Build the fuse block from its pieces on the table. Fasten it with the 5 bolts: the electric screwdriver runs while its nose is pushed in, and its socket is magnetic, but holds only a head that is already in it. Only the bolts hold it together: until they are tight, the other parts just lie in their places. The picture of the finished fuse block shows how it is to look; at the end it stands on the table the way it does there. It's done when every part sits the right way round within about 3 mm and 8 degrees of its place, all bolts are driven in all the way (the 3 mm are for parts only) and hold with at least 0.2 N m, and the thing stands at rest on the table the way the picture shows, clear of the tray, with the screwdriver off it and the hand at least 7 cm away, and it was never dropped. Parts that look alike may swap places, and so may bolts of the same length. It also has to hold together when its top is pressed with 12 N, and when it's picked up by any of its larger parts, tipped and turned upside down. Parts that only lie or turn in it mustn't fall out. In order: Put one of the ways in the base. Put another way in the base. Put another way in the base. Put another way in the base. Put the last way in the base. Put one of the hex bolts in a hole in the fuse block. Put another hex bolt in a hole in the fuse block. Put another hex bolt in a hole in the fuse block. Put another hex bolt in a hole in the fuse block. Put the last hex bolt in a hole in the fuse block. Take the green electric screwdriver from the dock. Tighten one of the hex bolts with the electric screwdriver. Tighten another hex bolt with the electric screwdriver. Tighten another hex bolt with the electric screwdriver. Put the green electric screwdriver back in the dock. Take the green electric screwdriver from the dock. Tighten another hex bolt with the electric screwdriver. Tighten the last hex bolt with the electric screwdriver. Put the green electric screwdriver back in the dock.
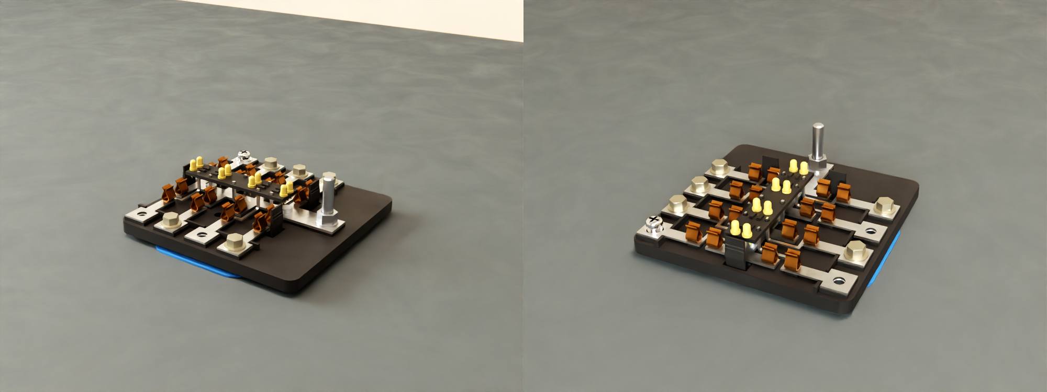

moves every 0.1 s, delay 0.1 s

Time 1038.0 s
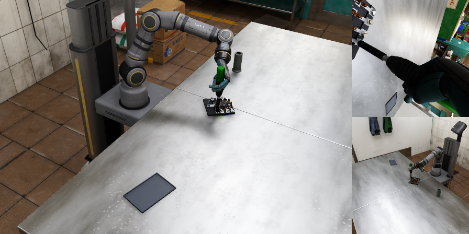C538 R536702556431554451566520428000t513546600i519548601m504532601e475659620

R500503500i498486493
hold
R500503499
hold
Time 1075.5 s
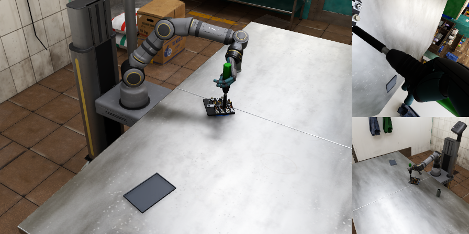C538 R540697557417542463548518414000t513551597i519543599m503528599e489667617

R515499498500493507500
R521498498500491510500i498492496
R524498497500489512500
R526497497500488513500
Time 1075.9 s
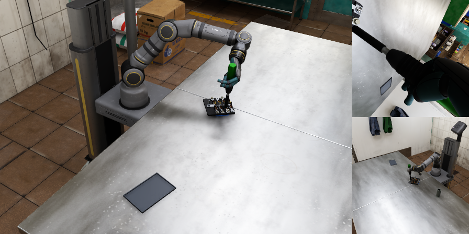C538 R545697557417535457552522418000t513551597i519543599m503528599e492669617

R523498497500489512500
R520499497500491510500
R513502498500494507500
R507504499
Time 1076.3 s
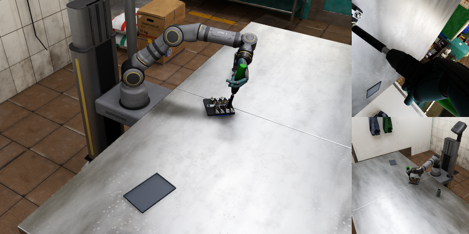C538 R553696556419523446559530425000t513551597i519543599m503528599e499676617

R503504499t503515491
R500502500500499500500
hold
hold
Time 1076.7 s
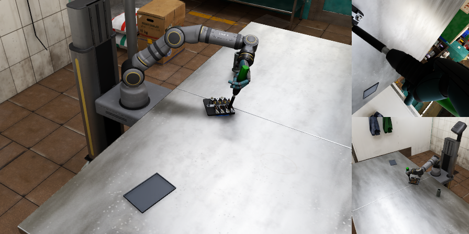C538 R554698556419522445559530425000t513551597i519543599m503528599e499676617

hold
R500499499
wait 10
Rt502515491i498492496
Rm500498499
hold
